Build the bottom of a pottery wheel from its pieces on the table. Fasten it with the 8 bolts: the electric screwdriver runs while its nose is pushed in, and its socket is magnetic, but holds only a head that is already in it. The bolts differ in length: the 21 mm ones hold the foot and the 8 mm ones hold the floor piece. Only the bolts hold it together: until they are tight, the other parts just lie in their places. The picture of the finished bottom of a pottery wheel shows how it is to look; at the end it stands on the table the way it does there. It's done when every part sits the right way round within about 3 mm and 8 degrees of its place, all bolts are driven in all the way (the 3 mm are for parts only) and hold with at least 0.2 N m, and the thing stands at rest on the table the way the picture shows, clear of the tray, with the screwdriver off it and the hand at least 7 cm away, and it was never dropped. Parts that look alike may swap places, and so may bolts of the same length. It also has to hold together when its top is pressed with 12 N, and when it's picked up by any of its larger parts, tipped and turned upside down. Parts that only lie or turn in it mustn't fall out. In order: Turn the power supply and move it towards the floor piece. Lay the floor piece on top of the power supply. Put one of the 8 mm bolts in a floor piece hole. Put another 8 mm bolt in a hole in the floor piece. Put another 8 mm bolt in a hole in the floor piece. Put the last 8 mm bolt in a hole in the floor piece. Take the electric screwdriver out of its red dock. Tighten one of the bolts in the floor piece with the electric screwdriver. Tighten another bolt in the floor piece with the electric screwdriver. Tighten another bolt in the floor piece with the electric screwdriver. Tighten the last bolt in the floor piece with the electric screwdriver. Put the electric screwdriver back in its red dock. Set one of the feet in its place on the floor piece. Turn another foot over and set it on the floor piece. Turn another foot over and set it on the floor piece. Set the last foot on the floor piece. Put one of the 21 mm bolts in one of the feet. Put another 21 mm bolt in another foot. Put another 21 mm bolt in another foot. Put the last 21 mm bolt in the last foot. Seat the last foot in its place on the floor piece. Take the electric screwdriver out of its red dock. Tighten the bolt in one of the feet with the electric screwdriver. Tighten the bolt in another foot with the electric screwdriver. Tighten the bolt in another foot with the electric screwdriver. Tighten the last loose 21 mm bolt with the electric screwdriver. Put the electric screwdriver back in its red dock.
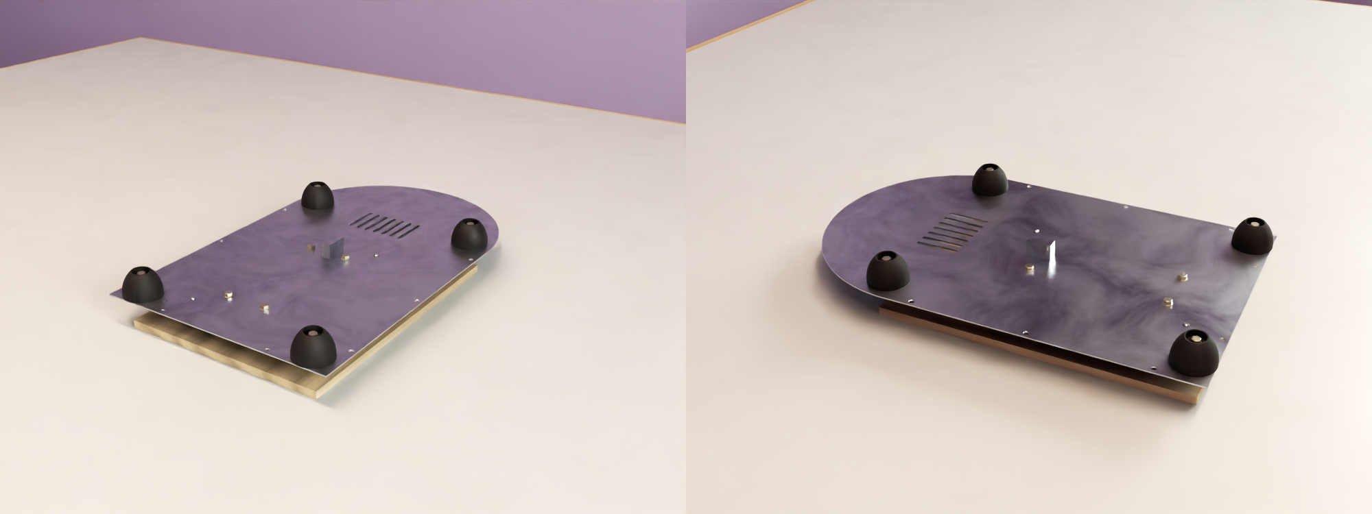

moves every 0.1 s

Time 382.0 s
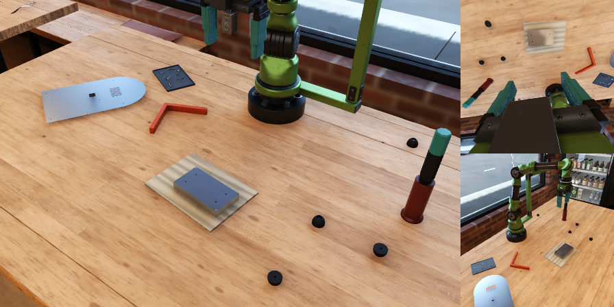C539 R505594440500600500418500557094e532552512

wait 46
R500501500500499500500
R498507499500495500500
R496515498500490500500
R494524497500485500500
R492530497500480500500
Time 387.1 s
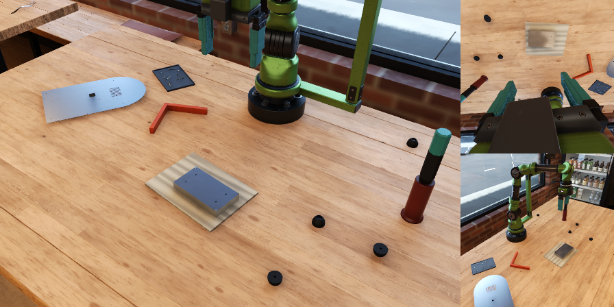C539 R504600439500600500411500546094e532552511

R491534496500477500500
R491536496500477500500
R491536496500477500500
R491536496500476500500
R491535496500476500500
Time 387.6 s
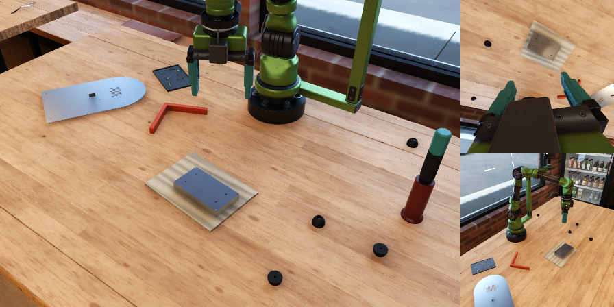C539 R499618437500600500400500504094e530553508

R491535496500476500500
R491535496499476500500
R491536496499476500500
R491536496500477500500
R491536496500477500500
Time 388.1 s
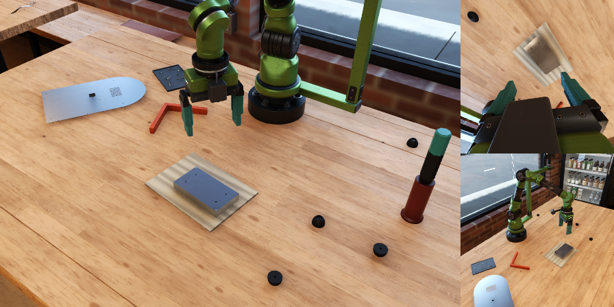C539 R494638435500600500408500461094e525555502

R491537497500476500500
R491537496500477501500
R491538497500480501500
R493538497499483500500
R496532499499490500500
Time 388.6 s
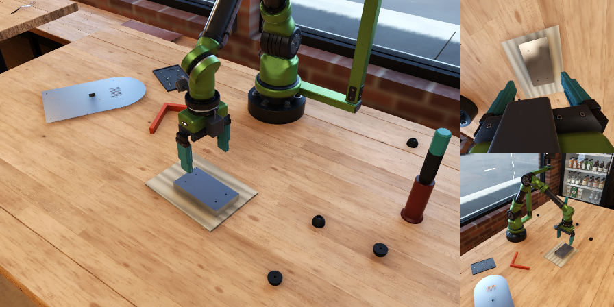C539 R490658433500600500430500429094e518560493

R498523499500496500500
R500511500
R500503500
hold
hold
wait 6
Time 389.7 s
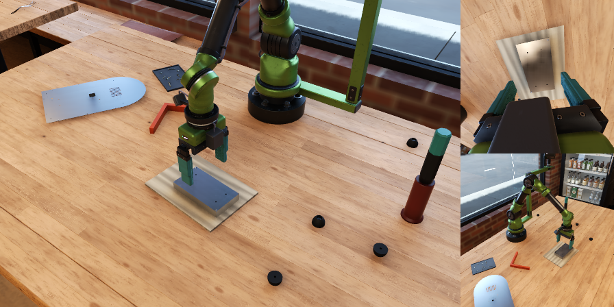C539 R489664433500600500432500426094e517562491

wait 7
R500501500
R498509500
R496518501500499500500
R496522501
R497520500
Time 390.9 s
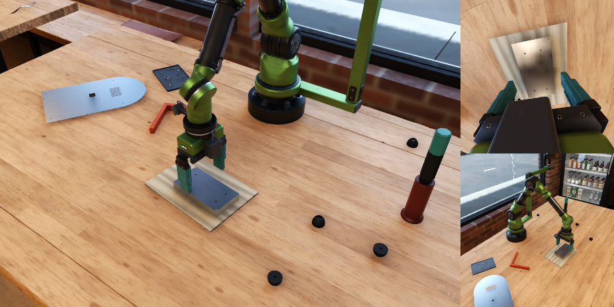C539 R488671433500600500433500426094e514564488

R499519500
R499518500
R500517500
R500515500
R500509500
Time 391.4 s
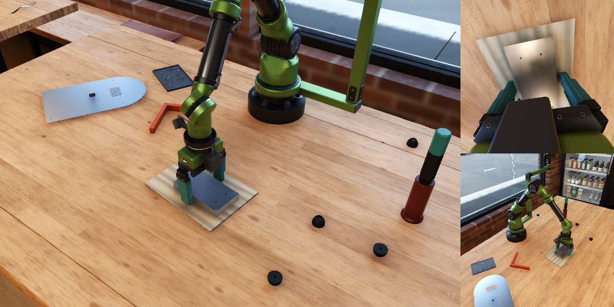C539 R488680433500600500433500426094e512568484

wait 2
R500500500500500500460
R500500500500500500460
R500500500500500500460
hold
R500500500500500500460
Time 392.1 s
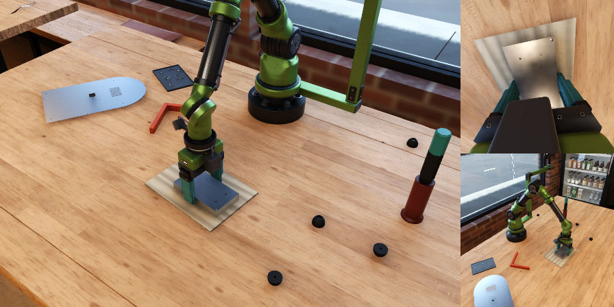C539 R488680433500600500433500426075e511568483

R500500500500500500490
R500500500500500500490
R500500500500500500490
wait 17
R499493500500501500500
R499483500500502500500
R496477501500507500500
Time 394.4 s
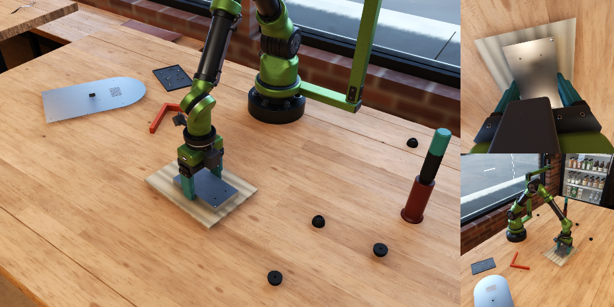C539 R488676434500600500431500427075e512567485

R493477504500512500500
R491483505500516500500
R490489505499518500500
R491494505500518500500
R491496505500518500500
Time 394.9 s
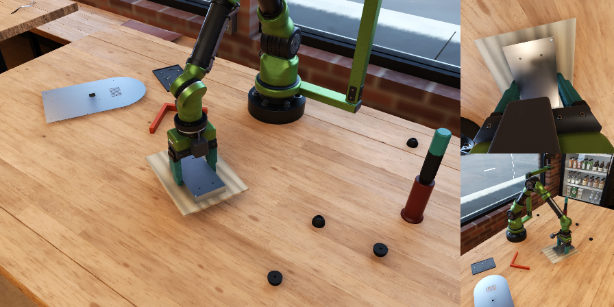C539 R483671436500600500413500452075e514564488

R491498505500518500500
R490498506500518500500
R491498506500517500500
R490498506500517500500
R490498506500518500500
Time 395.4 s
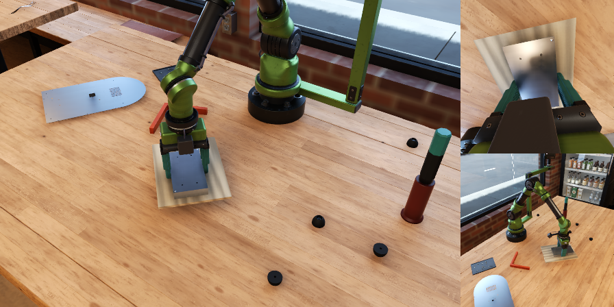C539 R478671439500600500402500479075e514564488

R490498506500518500500
R491498505500518500500
R491498506500518500500
R491498506500517500500
R490498506500517500500
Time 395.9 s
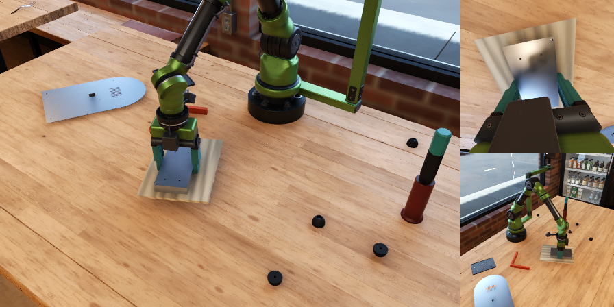C539 R473671443500600500401500516075e513564488

R490498505500518500500
R490498506500518501500
R492499505500516501500
R493501505500514500500
R494504504500512500500
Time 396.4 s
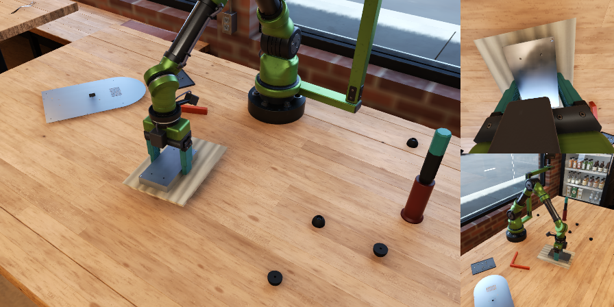C539 R468672446500600501410500545075e513565487

R495507503500509500500
R498509501500505500500
R498512501500503500500
R499513501
R500513500
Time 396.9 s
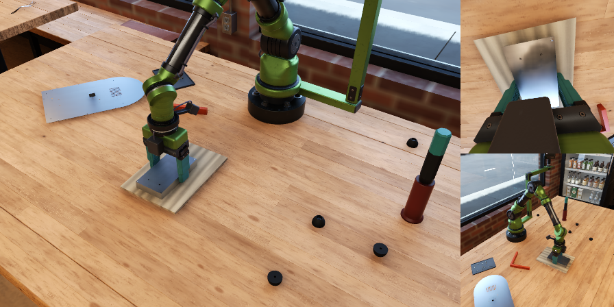C539 R467678446500600501414499551075e510568484

R501509500
R500503500499500500519
R500501501
hold
hold
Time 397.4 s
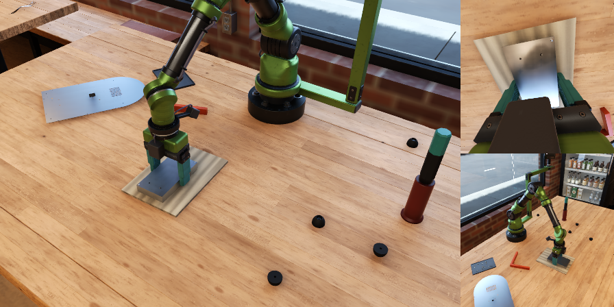C539 R467680446500600500414500551084e509569484

hold
hold
hold
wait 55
R500495499e505499498
R500487499
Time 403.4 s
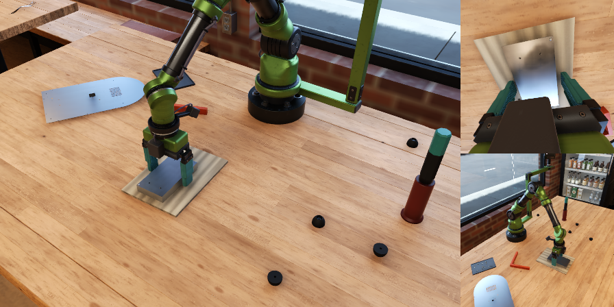C539 R467679446500600500414500551094e510569483

R499477498
R498468499
R499465498
R499467497
R499473497
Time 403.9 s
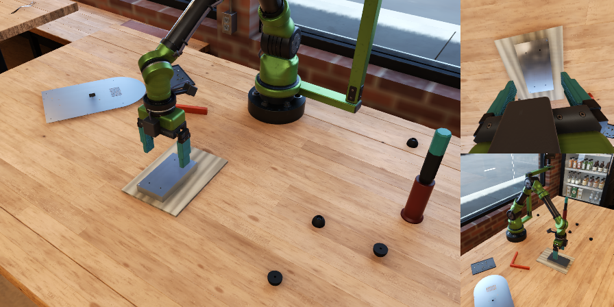C539 R466663445500600500414500551094e515563489

R499479498
R499487499
hold
hold
hold
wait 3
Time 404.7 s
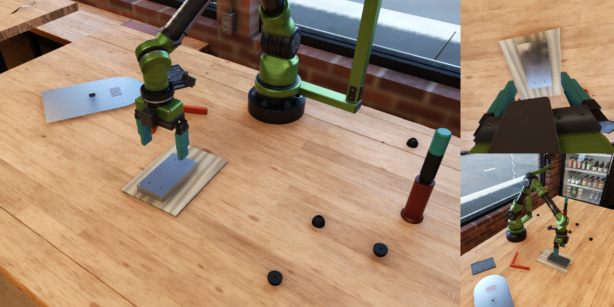C539 R466658445500600500414500551094e516562491

hold
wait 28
R497499504500501500460
R491497513500503500460
R482493524500505500460
R474491534500506500500
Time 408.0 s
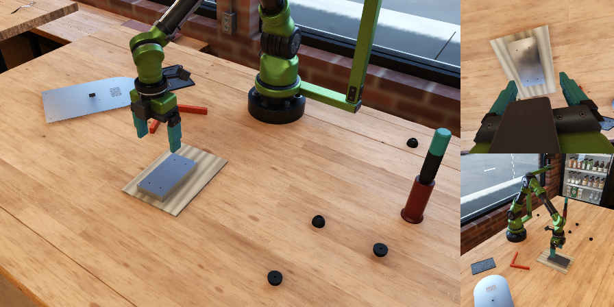C539 R461656452500600500417500556082e515561493

R469490540501507500460
R468492542501508500460
R468493542500508500470
R468494542500508500500
R468495543500508500500
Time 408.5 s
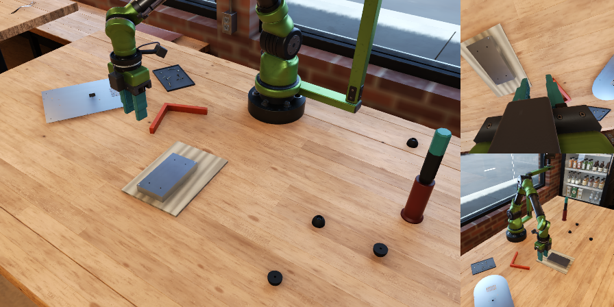C539 R444652474500600500426500567030e510560499

R469498543500508500500
R469500543500509500500
R468501543501509500500
R468502543501508501500
R468503543500508501500
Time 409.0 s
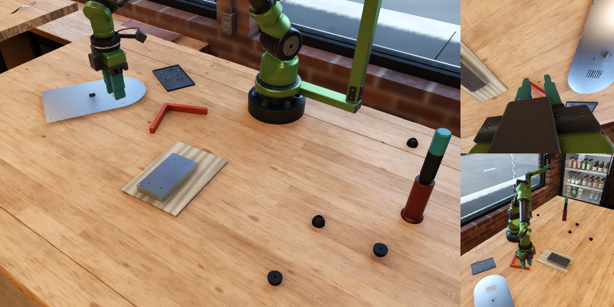C539 R427652497500600501437500578030e500564503

R468505543500508500500
R468506543500508500500
R469508543500508501500
R469508542500508501500
R468510542500508500500
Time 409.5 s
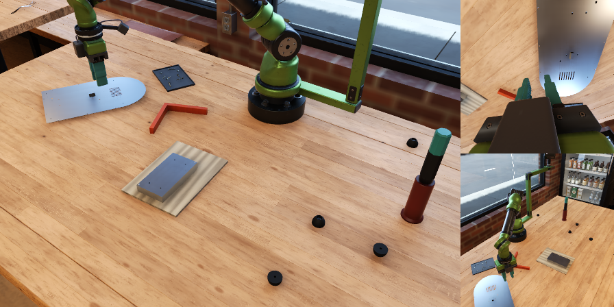C539 R412656518500600500448500585030e485573510

R468513542500508500500
R471517539500508501500
R474520535501507501500
R481522526501505501500
R490522515
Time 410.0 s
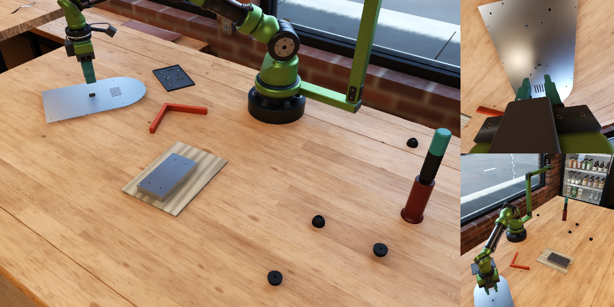C539 R398665537500600501459500591030e471588519

R496517505500501501500
hold
R500502500500500500500
hold
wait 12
R499503500
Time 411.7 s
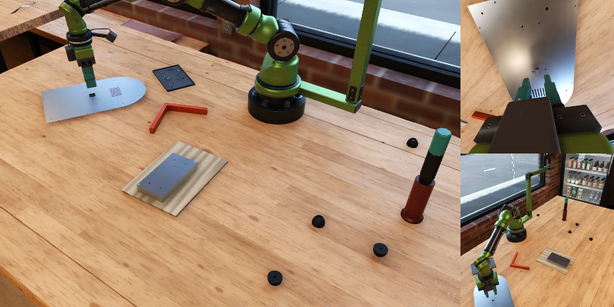C539 R397670538500600501460499592030e470590520

R498511500
R497517501500500500492
R498518500
R499516500
R500514500
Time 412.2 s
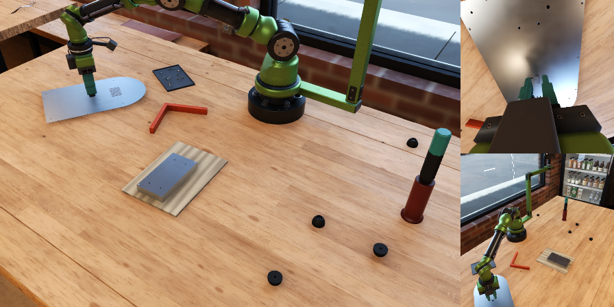C539 R396676538500600501460499592022e468594520

R499512500
hold
R500502500
R500500500500500500478
hold
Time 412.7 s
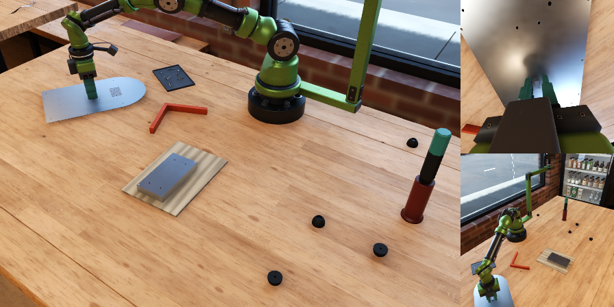C539 R396680538500600501460500592022e467596520

hold
hold
hold
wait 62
R501494500
R502483499
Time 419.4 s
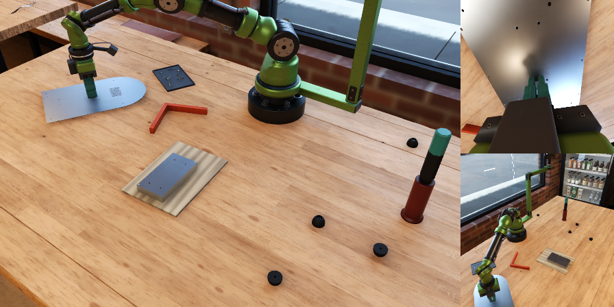C539 R396680538500600501460500592008e467595520

R506471493500498500500e510482492
R514464484499496501500
R524466475499494500500
R530473470500493500500
R533481466500493500500
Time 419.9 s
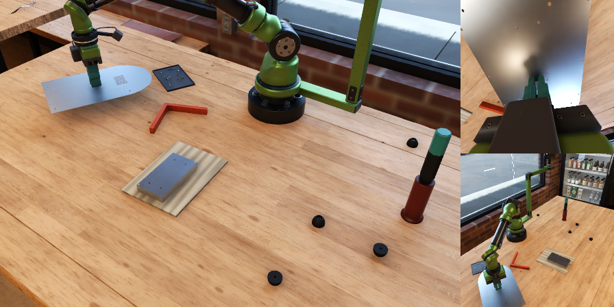C539 R405665529500600500453500588008e477580514

R534485464500493500500
R534487463500492499500
R534490462500492499500
R534492462500492500500
R535494462500492500500
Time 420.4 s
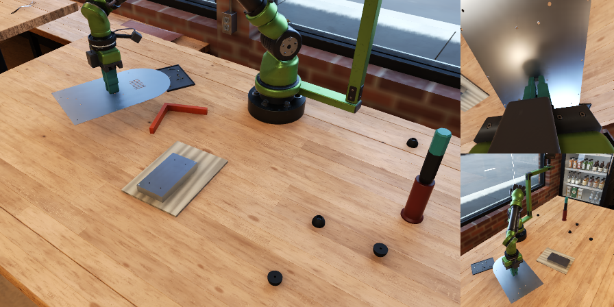C539 R423659509500600501441499581008e493567507

R535495463500492500500
R534496463500492500500
R534496463500492499500
R534497462499492499500
R534499462499492500500
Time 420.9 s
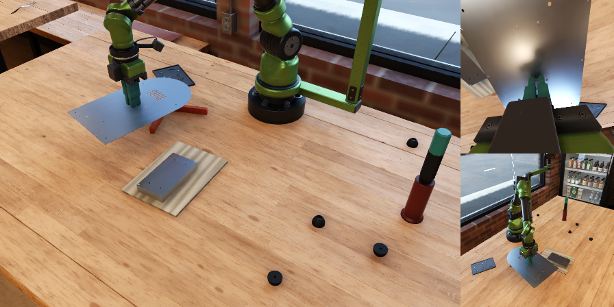C539 R442657489500600501430500571008e507560504

R534501462500492500500
R534502463500492500500
R534504462500492500500
R533506463500492499500
R533508463499492499500
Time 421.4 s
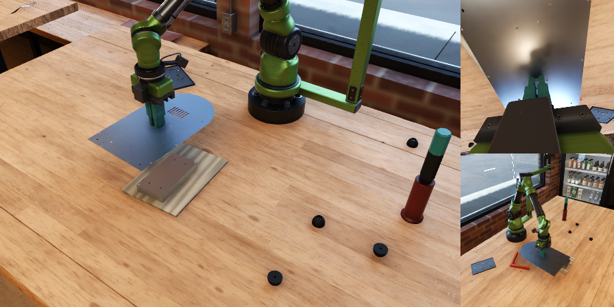C539 R460660469500600501420499560008e515558501

R531509465499493500500
R527511469500494500500
R521513477500495500500e504505485
R513515485
R507515492499498500500
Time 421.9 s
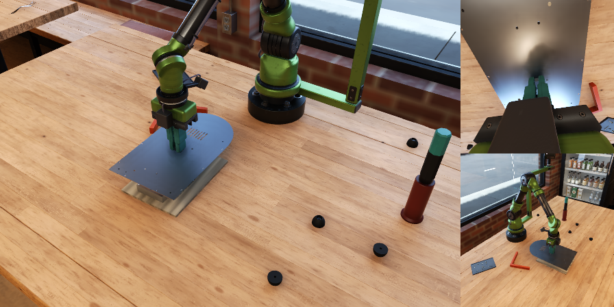C539 R472667455500600501415500552008e518560494

R503514497
R500510500
R500506501
R500503500
R500502500
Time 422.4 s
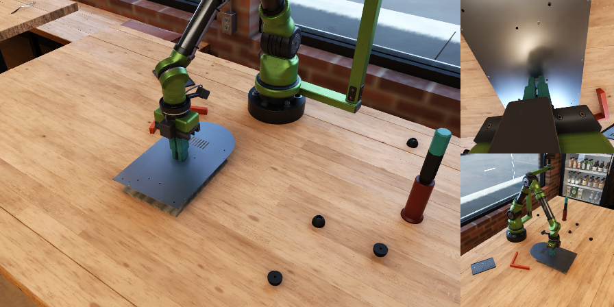C539 R473672455500600500414500551008e516562492

R500501500
R500500500
hold
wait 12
R500500500
R500502500501500501500
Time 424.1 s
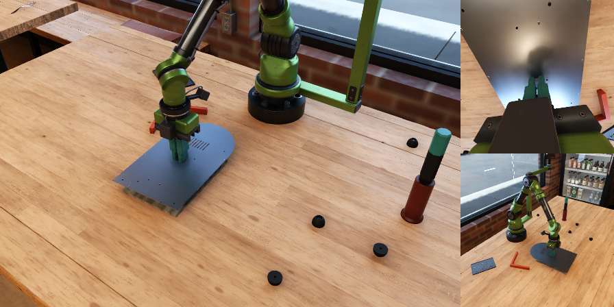C539 R473673454500600500414500551008e516562491

R500502500
R500501500
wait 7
R500499500
hold
hold
hold
hold
hold
hold
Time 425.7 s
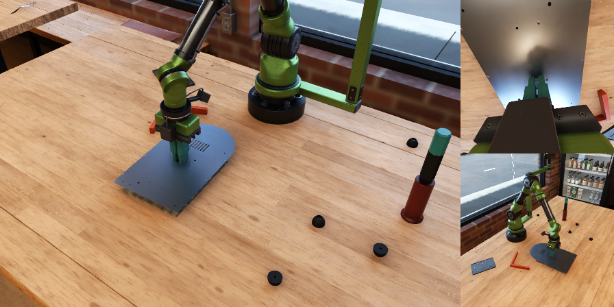C539 R473674455500600501414499551008e515562490

hold
R500500500
R500501500
R500502500
R500502500
R500502500
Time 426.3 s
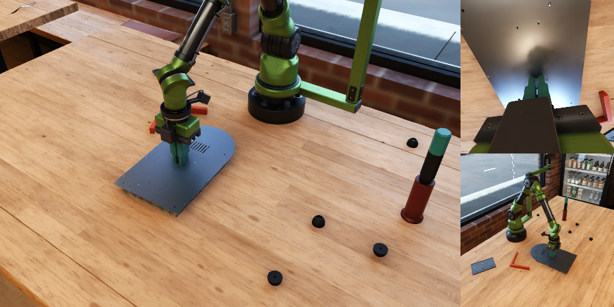C539 R473675455500600501414499551008e515563490

hold
R500501500500500500500
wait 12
R500502500500500500515
R500502500500500500512
hold
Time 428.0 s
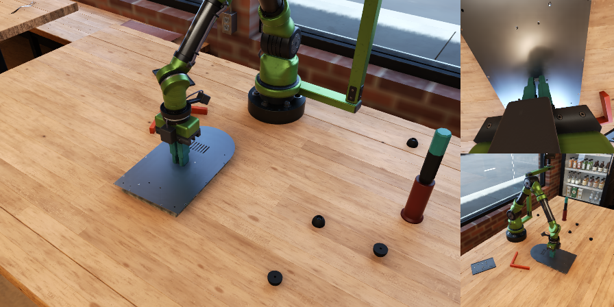C539 R473676455500600501414499551010e515563490

hold
hold
R500496500
R500490500
R500486500
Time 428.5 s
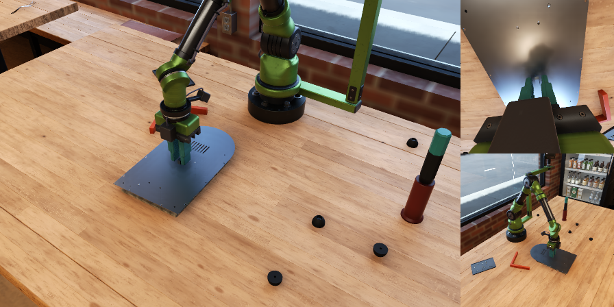C539 R473673455500600501414499551020e515562491

R500486500
R500491500
R500496500
hold
hold
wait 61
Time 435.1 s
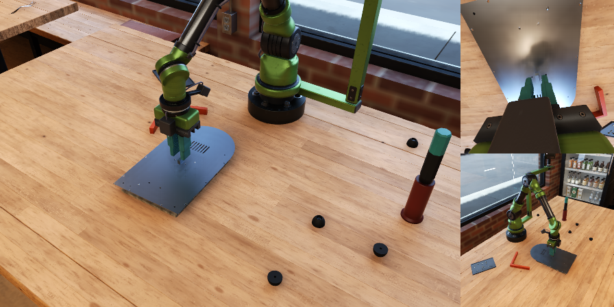C539 R473670455500600501414499551020e517561493

R499493503500501500500
R498483507500501500491
R496477519500503500500
R493477534500505500500
R491480544500507500500
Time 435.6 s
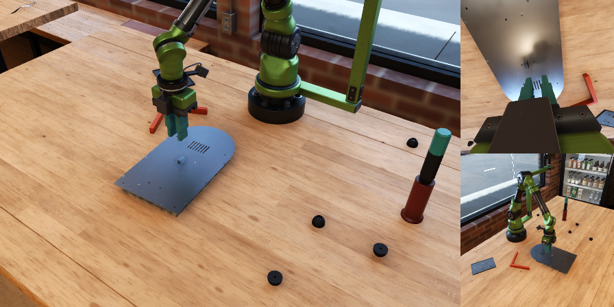C539 R471662463500600500416499555020e520557500

R490483548500508500500
R490486549501508500500
R489488549501508500500
R488490550501508500500
R488491550500508500500
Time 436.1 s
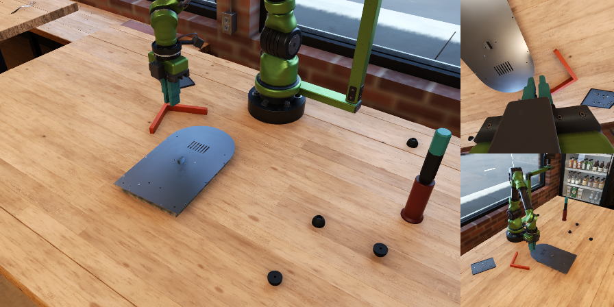C539 R465654491500600501426499567011e525553514

R489493550500507500500
R489495551500508500500
R489497551500508499500
R489498551501508500500
R489499551501508500500
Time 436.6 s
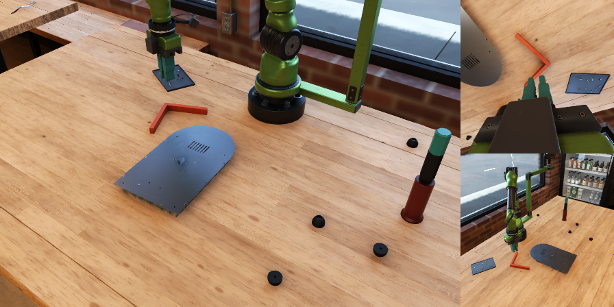C539 R459652518500600500437500577011e525552520

R490499552501508500500
R490500553500507500500
R490502553500507500500
R489504552500508500500
R489506552501508500500
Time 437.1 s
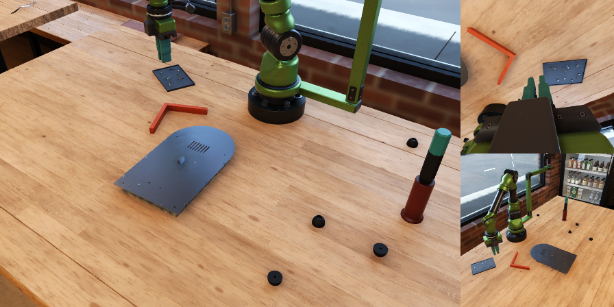C539 R455652543500600500447500585011e516554520

R490507550501508501500
R491508546500507501500
R492507538500506500500
R493506528500504500500
R496503515
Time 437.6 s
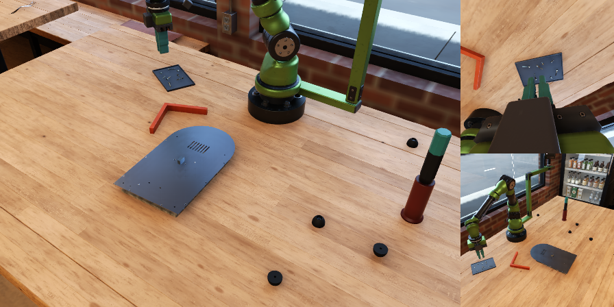C539 R450656566500600500457501590011e502559524

R499501506501501500500
hold
hold
hold
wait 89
R500497500500499500500
